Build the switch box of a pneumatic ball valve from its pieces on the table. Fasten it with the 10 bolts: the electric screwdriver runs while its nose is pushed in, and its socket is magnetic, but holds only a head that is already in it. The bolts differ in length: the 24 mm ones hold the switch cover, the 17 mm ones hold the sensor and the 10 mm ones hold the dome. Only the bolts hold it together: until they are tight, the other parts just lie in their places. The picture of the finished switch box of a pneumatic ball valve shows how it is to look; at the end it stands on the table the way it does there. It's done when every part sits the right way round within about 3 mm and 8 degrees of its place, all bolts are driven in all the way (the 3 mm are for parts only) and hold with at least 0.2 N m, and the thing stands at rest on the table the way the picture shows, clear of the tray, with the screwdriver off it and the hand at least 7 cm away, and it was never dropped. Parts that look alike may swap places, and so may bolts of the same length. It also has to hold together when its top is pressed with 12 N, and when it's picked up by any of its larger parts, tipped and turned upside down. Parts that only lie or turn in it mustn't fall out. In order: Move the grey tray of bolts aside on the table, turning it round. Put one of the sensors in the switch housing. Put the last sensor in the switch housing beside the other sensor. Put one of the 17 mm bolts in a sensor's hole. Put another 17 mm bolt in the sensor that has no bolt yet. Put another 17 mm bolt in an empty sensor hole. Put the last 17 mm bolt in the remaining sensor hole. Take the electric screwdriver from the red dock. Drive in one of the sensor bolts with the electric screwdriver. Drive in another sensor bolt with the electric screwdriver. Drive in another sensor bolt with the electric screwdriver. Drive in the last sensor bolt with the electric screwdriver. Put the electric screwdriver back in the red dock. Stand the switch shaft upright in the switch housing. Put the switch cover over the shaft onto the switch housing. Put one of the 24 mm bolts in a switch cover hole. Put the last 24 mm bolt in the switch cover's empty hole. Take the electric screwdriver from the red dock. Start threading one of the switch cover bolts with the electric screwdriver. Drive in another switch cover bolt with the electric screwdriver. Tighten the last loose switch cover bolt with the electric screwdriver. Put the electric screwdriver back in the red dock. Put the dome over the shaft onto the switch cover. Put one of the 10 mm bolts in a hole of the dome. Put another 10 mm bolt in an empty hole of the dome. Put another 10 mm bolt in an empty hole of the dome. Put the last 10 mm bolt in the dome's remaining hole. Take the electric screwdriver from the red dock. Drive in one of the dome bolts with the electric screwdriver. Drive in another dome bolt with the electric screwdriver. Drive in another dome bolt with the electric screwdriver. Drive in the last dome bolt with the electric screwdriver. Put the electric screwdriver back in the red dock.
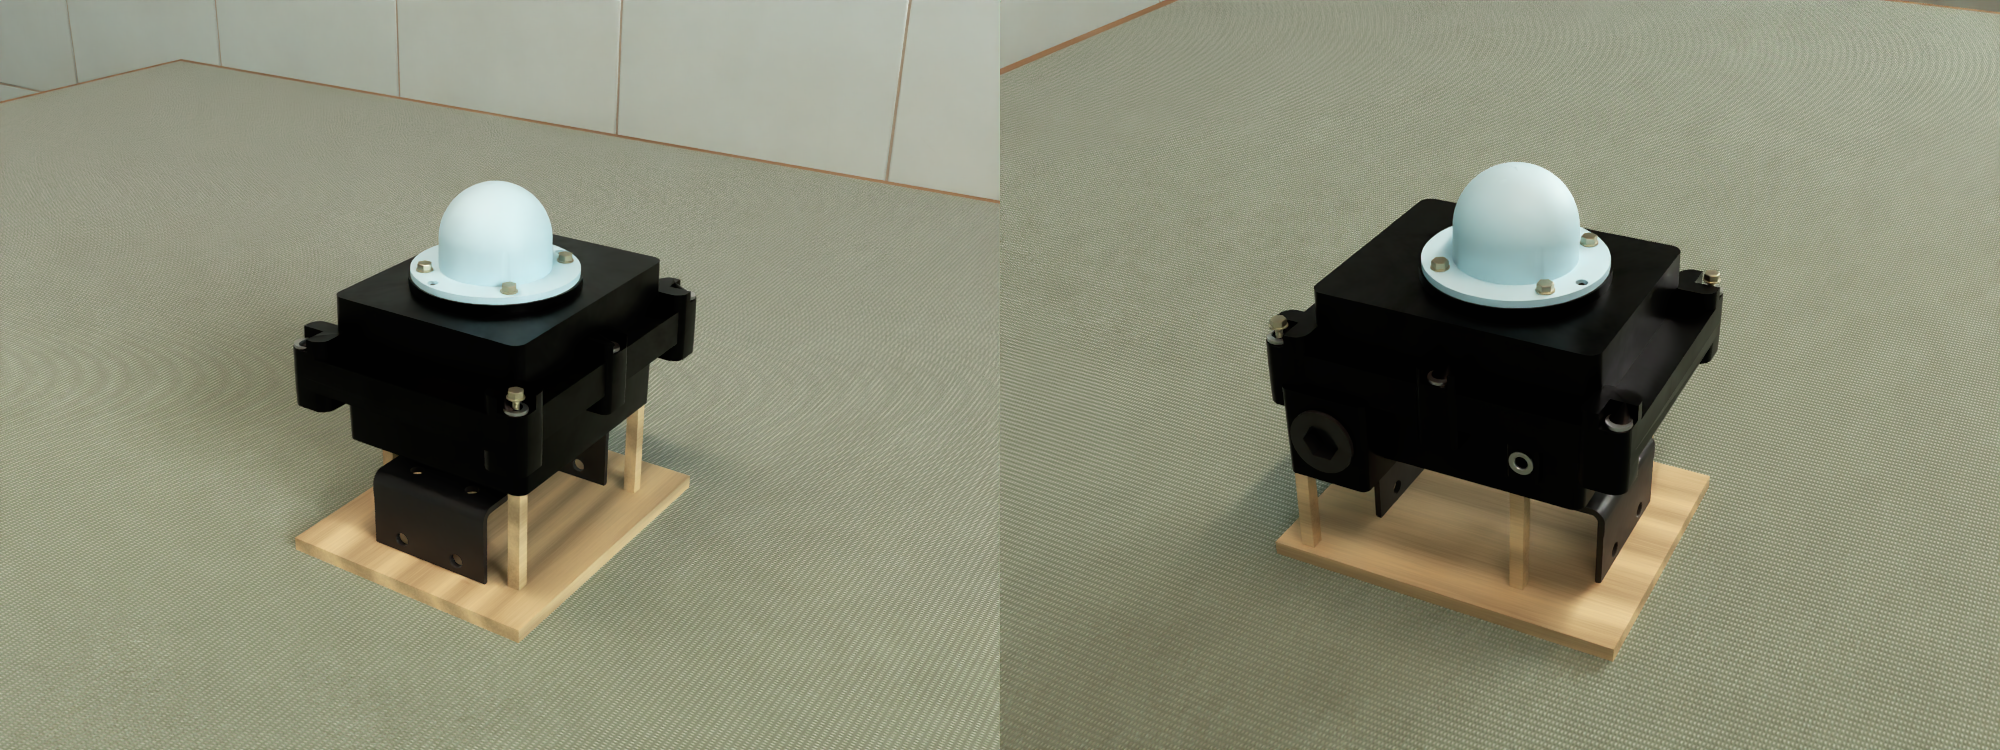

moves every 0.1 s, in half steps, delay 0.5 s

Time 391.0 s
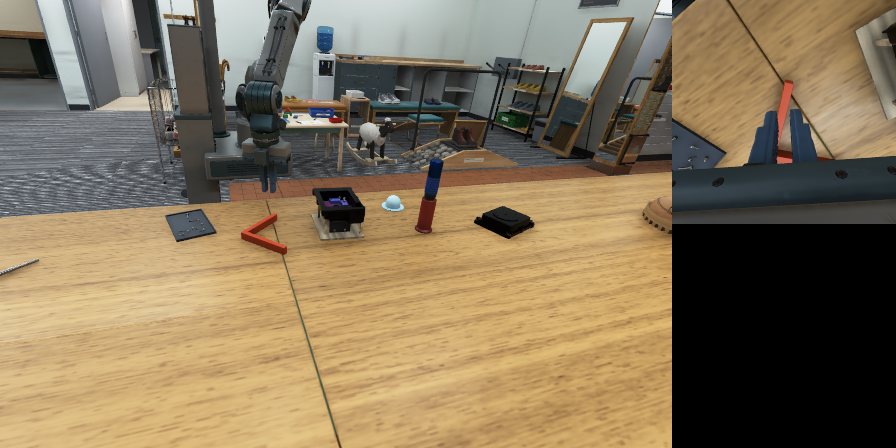C528 R459589463506600507594497466011e467480528

R452510503508562484500
R454510503508562484504
R452510503506562482500
R452510503506562482500
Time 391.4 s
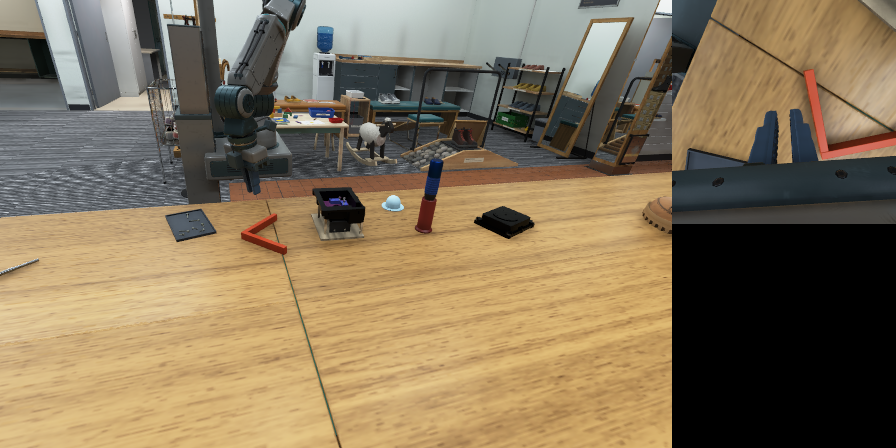C528 R450591463515598512573497432011e463483521

R450512503502562482497
R450512503500562482500
R450512503498562482500
R452512503496562482500
